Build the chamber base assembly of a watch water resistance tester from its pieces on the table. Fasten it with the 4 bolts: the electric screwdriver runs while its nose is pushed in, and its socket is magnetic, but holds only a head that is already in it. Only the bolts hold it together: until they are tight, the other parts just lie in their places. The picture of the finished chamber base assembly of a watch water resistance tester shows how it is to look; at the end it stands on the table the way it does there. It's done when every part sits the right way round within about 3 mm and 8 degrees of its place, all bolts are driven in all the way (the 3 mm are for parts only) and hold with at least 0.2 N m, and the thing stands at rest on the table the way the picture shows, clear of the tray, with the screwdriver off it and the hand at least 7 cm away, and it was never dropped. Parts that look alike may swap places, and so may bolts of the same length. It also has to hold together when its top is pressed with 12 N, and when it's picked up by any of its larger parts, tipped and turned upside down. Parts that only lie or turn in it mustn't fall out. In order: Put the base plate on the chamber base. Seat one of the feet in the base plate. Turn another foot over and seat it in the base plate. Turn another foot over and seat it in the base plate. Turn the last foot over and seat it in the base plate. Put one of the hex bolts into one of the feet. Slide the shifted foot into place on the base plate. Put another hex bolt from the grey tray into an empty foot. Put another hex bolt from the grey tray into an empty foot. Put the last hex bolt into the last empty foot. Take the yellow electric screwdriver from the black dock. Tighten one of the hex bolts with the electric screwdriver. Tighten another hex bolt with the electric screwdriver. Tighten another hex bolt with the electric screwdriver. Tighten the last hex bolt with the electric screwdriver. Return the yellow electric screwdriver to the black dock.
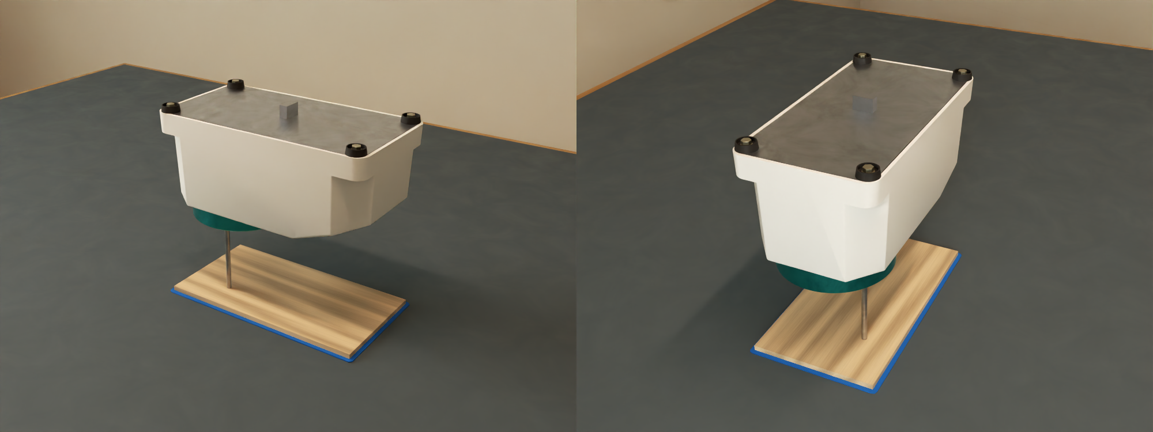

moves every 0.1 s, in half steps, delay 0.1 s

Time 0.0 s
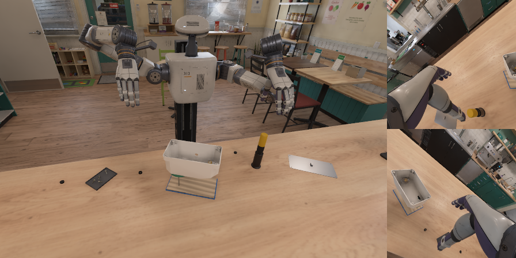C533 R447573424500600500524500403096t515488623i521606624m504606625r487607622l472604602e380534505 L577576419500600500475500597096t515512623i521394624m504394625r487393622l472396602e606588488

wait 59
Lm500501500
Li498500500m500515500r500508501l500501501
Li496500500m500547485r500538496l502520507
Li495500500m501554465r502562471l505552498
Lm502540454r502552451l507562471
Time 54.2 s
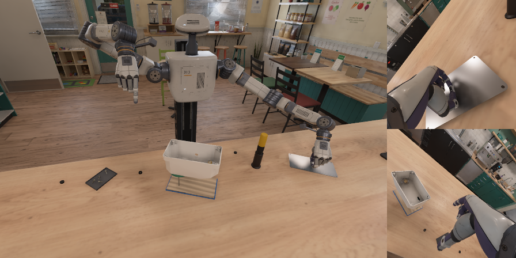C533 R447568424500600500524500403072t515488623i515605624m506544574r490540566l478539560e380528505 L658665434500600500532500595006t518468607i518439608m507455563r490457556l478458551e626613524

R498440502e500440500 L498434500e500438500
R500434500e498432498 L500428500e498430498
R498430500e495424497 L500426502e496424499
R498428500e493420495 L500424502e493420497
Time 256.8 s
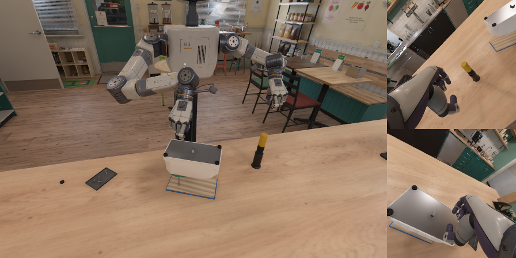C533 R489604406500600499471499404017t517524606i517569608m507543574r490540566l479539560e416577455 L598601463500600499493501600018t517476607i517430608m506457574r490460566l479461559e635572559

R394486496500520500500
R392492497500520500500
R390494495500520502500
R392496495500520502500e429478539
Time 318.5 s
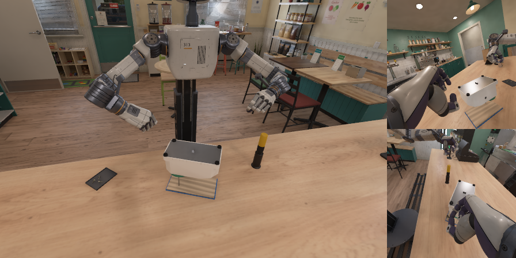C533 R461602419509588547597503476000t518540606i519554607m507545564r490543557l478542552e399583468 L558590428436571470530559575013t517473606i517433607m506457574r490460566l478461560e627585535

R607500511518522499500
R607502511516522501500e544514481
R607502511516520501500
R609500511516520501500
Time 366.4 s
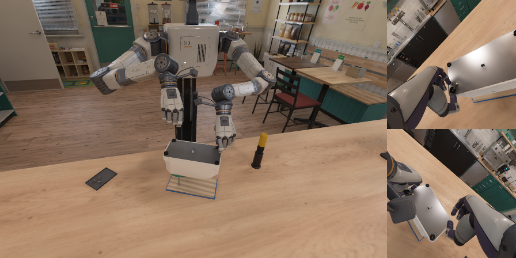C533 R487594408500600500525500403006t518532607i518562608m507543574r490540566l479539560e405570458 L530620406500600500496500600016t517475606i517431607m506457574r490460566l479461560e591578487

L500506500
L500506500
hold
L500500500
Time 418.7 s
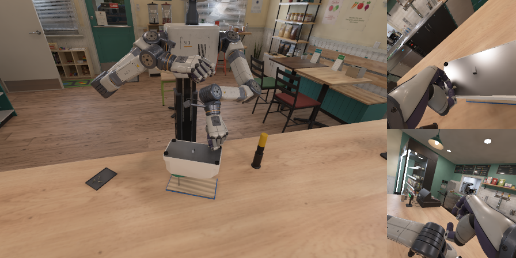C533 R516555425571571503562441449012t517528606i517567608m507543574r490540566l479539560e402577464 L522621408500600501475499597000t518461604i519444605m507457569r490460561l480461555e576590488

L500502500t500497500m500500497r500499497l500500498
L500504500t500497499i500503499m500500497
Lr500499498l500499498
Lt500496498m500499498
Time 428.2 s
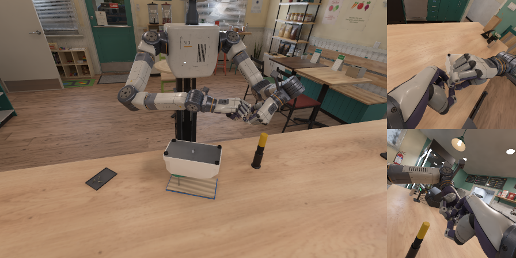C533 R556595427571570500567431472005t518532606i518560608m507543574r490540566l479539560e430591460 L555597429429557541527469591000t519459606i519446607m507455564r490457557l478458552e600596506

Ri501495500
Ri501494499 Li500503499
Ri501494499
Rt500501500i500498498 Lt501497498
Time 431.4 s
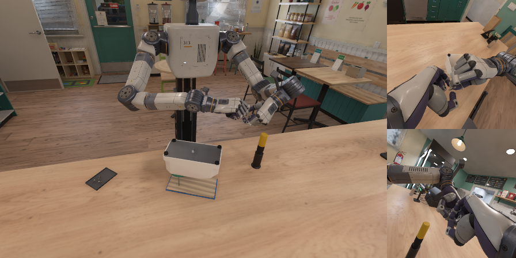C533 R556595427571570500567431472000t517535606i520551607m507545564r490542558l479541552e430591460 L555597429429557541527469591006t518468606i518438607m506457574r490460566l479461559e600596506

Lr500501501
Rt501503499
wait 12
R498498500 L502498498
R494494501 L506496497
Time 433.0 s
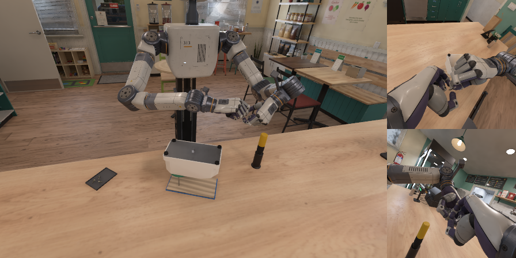C533 R556595427571570500567431472000t518535606i520551607m507545564r490542558l479541552e430591460 L555597429429557541527469591006t518468606i518438607m506457574r490460566l479461559e600596506

R490490500 L509492494
R486488498 L515490494498500500500
R479490493501498504500 L521488495494500501500
R472494486500496512500 L528490500486500502500
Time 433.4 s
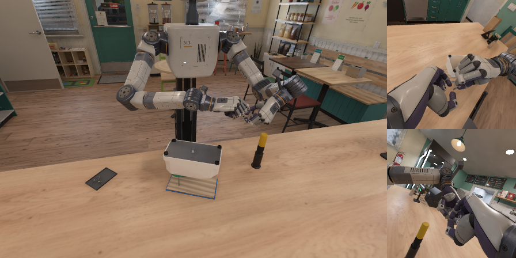C533 R554593426571570500567432472000t518535606i520551607m507545564r490542558l479541552e427590460 L558595427429557540528470591006t518468606i518438607m506457574r490460566l479461559e601594505

R464498475499492522500 L535492505478498501500
R456508462499486533500 L536496511472498502500
R448520450499482543500 L534498513470500503500
R447532444498480553500 L528502514472500502500
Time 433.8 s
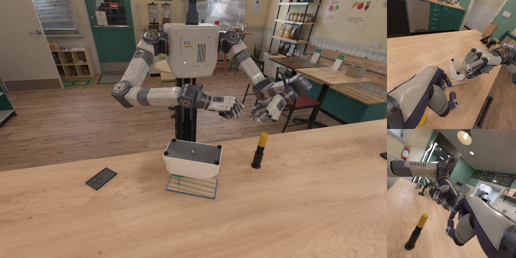C533 R547593422560580503578442477000t518535606i520551607m507545564r490542557l479541552e425584457 L564594428428561532527483595006t518468606i518438607m506457574r490460566l479461559e603596510

R451540445499478557500 L522502511480500503500
R458546452499478555500 L515502508486500502500
R468552463498482549500
R480552473498486539500
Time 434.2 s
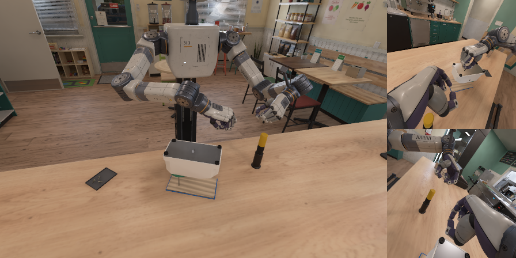C533 R534604410520598509598480492000t518535606i520551607m507545564r490542557l479541552e434570448 L569594430427565521527499596006t518468606i518438607m506457574r490460566l479461559e605599516

R490548485498490527500
R495540495499494516500
R498530498499498508500
R502518500
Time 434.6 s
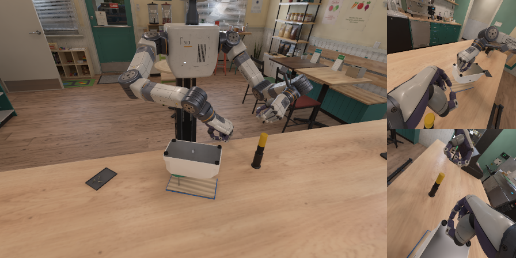C533 R531612407503600509600497499000t518535606i520551607m507545564r490542557l479541552e439569447 L569594430427565521527499596006t518468606i518438607m506457574r490460566l479461559e604599516

R502512500e500498500
hold
R500502500
hold
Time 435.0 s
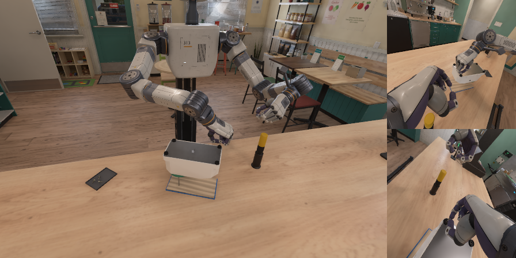C533 R531615407502600509600498498000t518535606i520551607m507545564r490542557l479541552e440569447 L569594430427565521527499596006t518468606i518438607m506457574r490460566l479461559e604599516

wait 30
Rt501503498
hold
Rt501503499
hold
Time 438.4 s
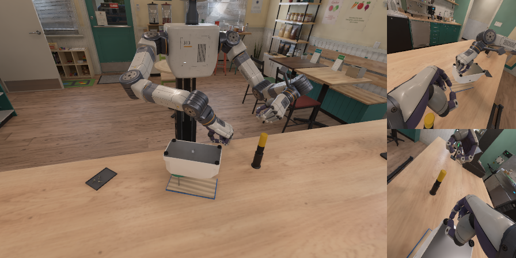C533 R531615407502600509600498498000t518535606i520551607m507545564r490542557l479541552e440569447 L569594430427565521527499596006t518468606i518438607m506457574r490460566l479461559e604599516

hold
hold
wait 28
R500502500500500502500
R500504498501500506500
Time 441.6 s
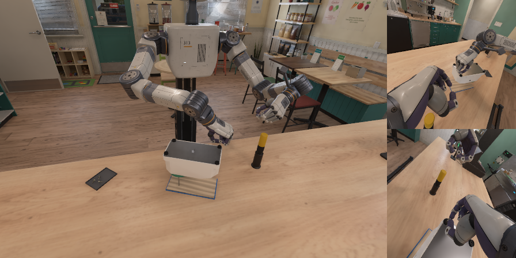C533 R531615407502600509600498498000t518535606i520551607m507545564r490542557l479541552e440569447 L569594430427565521527499596006t518468606i518438607m506457574r490460566l479461559e604599516

R502506498504500512500
R504508497504500515500
R504508499504500515500
R502506500502500510500
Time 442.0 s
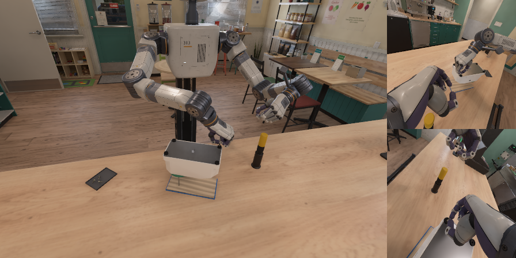C533 R531617406493599511600507498000t518535606i520551607m507545564r490542557l479541552e445567446 L569594430427565521527499596006t518468606i518438607m506457574r490460566l479461559e604599516

hold
hold
hold
hold
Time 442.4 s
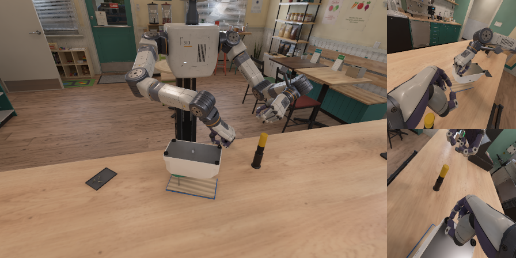C533 R531617407491599512600510499000t518535606i520551607m507545564r490542557l479541552e446567446 L569594430427565521527499596006t518468606i518438607m506457574r490460566l479461559e604599516

hold
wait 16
R502498500
hold
hold
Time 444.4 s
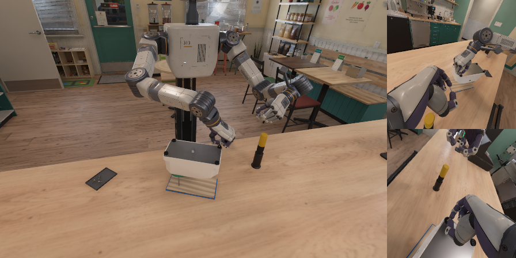C533 R531617406491599512600510499000t518535606i520551607m507545564r490542557l479541552e446567446 L569594430427565521527499596006t518468606i518438607m506457574r490460566l479461559e604599516

hold
hold
hold
hold
hold
hold
hold
hold
hold
hold
Rt500502499
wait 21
R500502500
R500506500 L500504500
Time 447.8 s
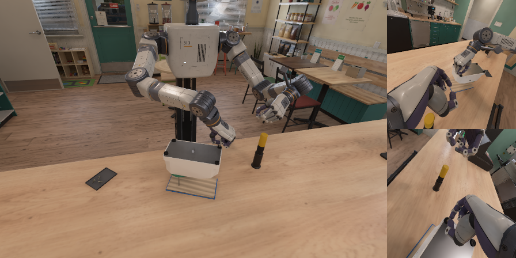C533 R531617406491599512600510498000t518535606i520551607m507545564r490542557l479541552e446567446 L569594430427565521527499596006t518468606i518438607m506457574r490460566l479461559e604599516

R500508500 L500508500
hold
hold
hold
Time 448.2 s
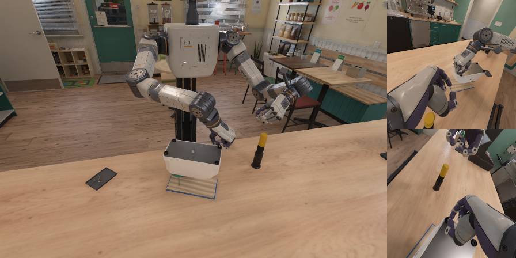C533 R531618406491599512600510498000t518535606i520551607m507545564r490542557l479541552e446567447 L569595430427565521527499596006t518468606i518438607m506457574r490460566l479461559e604600516

hold
hold
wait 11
Ri500496498
hold
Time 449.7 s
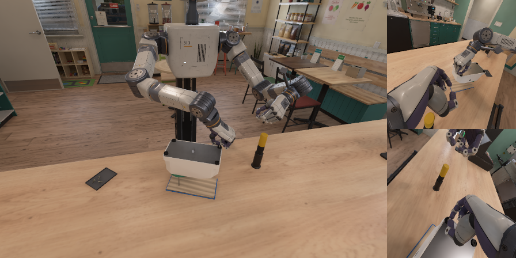C533 R531618406491599512600510499000t518535606i519551607m507545564r490542557l479541552e446567447 L569595430427565521527499596006t518468606i518438607m506457574r490460566l479461559e604600516

hold
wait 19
Ri501496497
hold
hold
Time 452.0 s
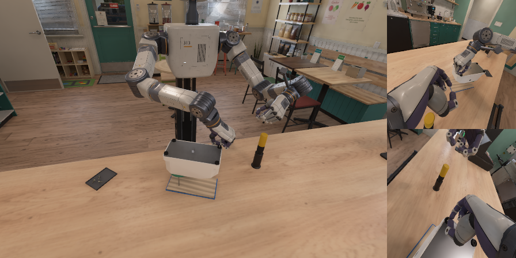C533 R531618406491599512600510499000t518535606i519551607m507545564r490542557l479541552e446567447 L569595430427565521527499596006t518468606i518438607m506457574r490460566l479461559e604600516

hold
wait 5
R500502500 L500502500
R500504500 L500506500
R500504500
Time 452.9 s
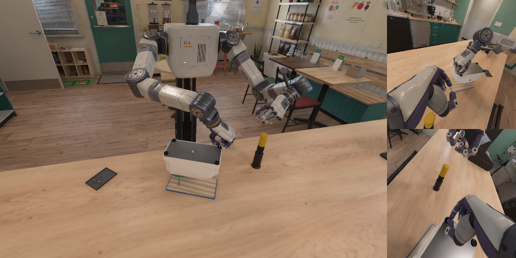C533 R531618406491599512600510498000t518535606i519551607m507545564r490542557l479541552e446567447 L569595430427565521527499596006t518468606i518438607m506457574r490460566l479461559e604600517

hold
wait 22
R500502500
R500504500 L500504500
R500506500 L500506500e500510500
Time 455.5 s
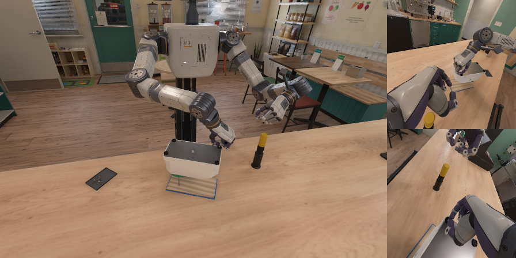C533 R531619406491599512600510498000t518535606i519551607m507545564r490542557l479541552e446568447 L569596430427565521527499596006t518468606i518438607m506457574r490460566l479461559e604600517

hold
R500502500
hold
Rt499502499
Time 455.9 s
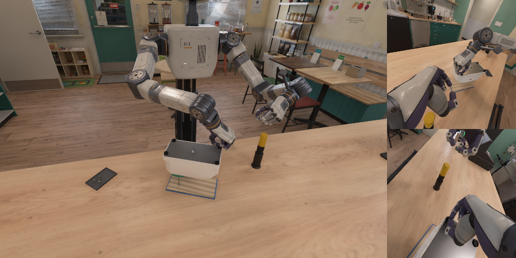C533 R531619406491599512600510499000t518535606i519551607m507545564r490542557l479541552e446569447 L569596430427565521527499596006t518468606i518438607m506457574r490460566l479461559e604601516

hold
hold
Rt500502499
hold
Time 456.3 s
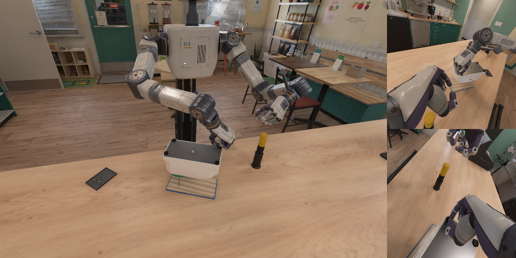C533 R531620406491599512600510498000t517535606i519551607m507545564r490542557l479541552e446569447 L569596430427565521527499596006t518468606i518438607m506457574r490460566l479461559e604601516

hold
hold
Rt500501500i500498499
Rt499500500i500499500
Rt500498500i500502500
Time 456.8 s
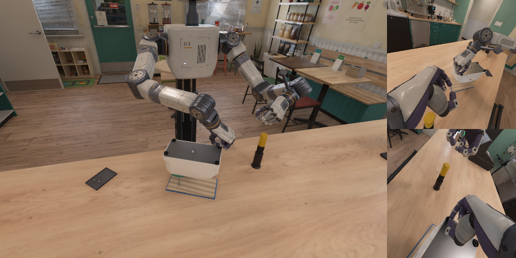C533 R531620406491599512600510499000t517535606i519551607m507545564r490542557l479541552e446569447 L569596430427565521527499596006t518468606i518438607m506457574r490460566l479461559e604601516

Rt500496500i500504500
Rt501492501i499513500m500500502r500500502l500500502
Rt500494501m500499505r500498503l500500503
Rt500500499i499507500m499500506r500499506l500499503
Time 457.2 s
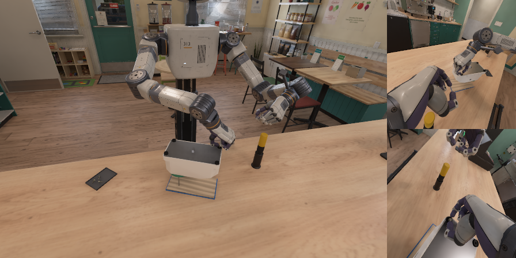C533 R531620406491599512600510499011t518527607i518562608m507544567r490541559l478541554e446569447 L569596430427565521527499596006t518468606i518438607m506457574r490460566l479461559e604601516

Rt500503499m499500506l500500503
Rm500500505r500500504l500500502
Rl500500502
Rr500500502
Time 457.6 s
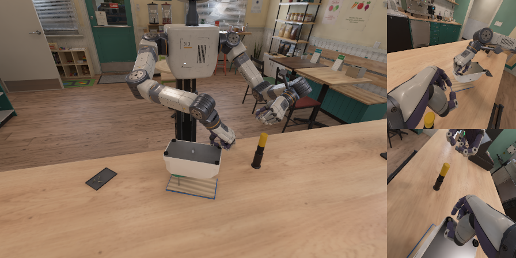C533 R531620406491599512600510499009t518530606i518564608m506544573r490540564l478541557e446569447 L569596430427565521527499596006t518468606i518438607m506457574r490460566l479461559e604601516

hold
Rl500499501
hold
hold
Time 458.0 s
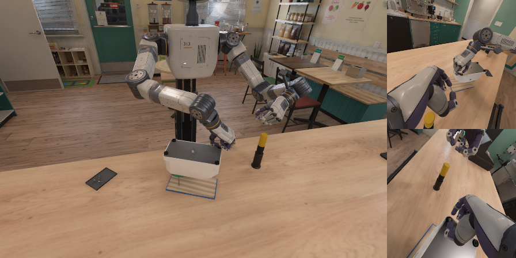C533 R531620406491599512600510499008t518530606i518564608m507544574r490540566l478540559e446569447 L569596430427565521527499596006t518468606i518438607m506457574r490460566l479461559e604601516

Rl501500501
hold
hold
hold
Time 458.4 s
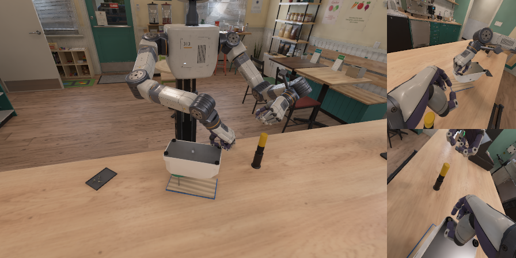C533 R531620406491599512600510499008t518530606i518564608m507544574r490540566l479539559e446569447 L569596430427565521527499596006t518468606i518438607m506457574r490460566l479461559e604601516

hold
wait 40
R500498500
R500494500
R500486500
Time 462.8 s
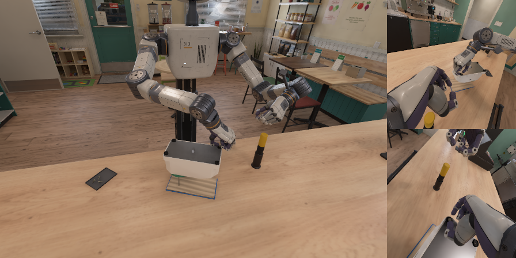C533 R531619407491599512600510499008t518530606i518564608m507544574r490540566l479540559e446569447 L569596430427565521527499596006t518468606i518438607m506457574r490460566l479461559e604601516

R498480498
R489472498
R481466497500498498500t500495500i499505500
R467458493498494498500t500494501i499506500
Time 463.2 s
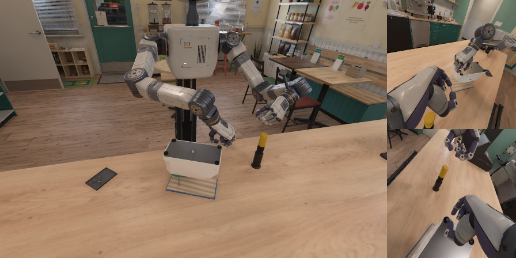C533 R530614406491599511600509499009t518530606i518564608m507544574r490540566l479540559e445567446 L569597430427564521527499596006t518468606i518438607m506457574r490460566l479461559e604601516

R452454491497492496500
R435454488497490496500t500498500
R423462488495490497500
R413470485495488495500
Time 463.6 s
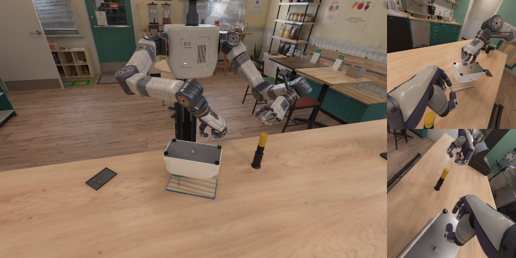C533 R519605404493599508600507504017t518525607i517569608m507544574r490540566l479540559e437564446 L569596430427564521527499596006t518468606i518438607m506457574r490460566l479461559e604601516

R406480484497488494500e433490511
R404496483497488494500
R404508481495486497500
R410524484495486497500
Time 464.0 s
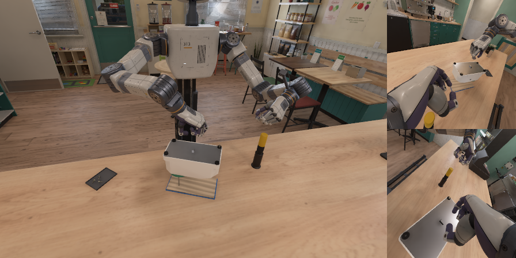C533 R497603400496600504599503514017t518525606i517570608m507544574r490540566l479540559e420563449 L569596430427564521527499596006t518468606i518438607m506457574r490460566l479461559e604601516

R415532485495488497500
R425542487495490497500
R440542489497492496500
R456538493498494498500
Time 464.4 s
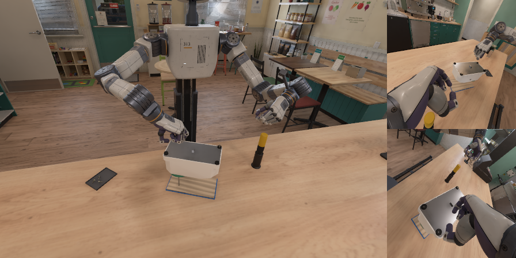C533 R482609397499600501598501521017t518525606i517570608m507544574r490540566l479540559e413566453 L569596430427565521527499596006t518468606i518438607m506457574r490460566l479461559e604601516

R471532494498494498500
R483522495
R491514497
hold
